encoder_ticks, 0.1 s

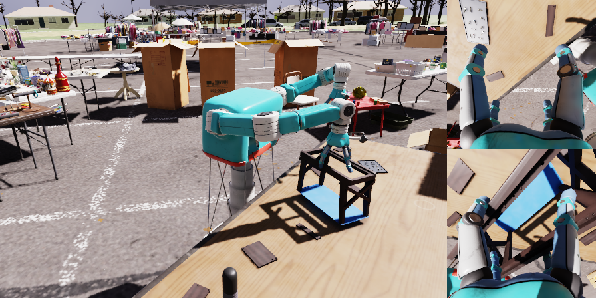R joints 97 43 -71 78 -81 97 -3, 533 -148 208, 0 0 -100, -51 -86 0, 122, tips 0 -68 124, 80 0 121, 0 68 124, -80 0 121. L joints 94 80 -59 116 -66 103 -29, 385 290 280, 0 0 -100, 0 -100 0, 126, tips 0 73 123, 73 0 123, 0 -73 123, -73 0 123. Torso joints 348. Base. Camera 850 -1279 722, -56 74 -38, 80 60 -2
3156,2538,1240,2936,1127,3149,2010,122,0,-68,124,80,0,121,0,68,124,-80,0,121,3115,2953,1381,3363,1299,3223,1723,126,0,73,123,73,0,123,0,-73,123,-73,0,123,348,0,0,2048

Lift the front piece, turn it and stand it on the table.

3154,2567,1243,3013,1143,3144,2162,107,0,-40,126,84,0,118,0,27,126,-84,0,118,3116,2953,1381,3363,1299,3223,1723,126,0,73,123,73,0,123,0,-73,123,-73,0,123,349,0,0,2048
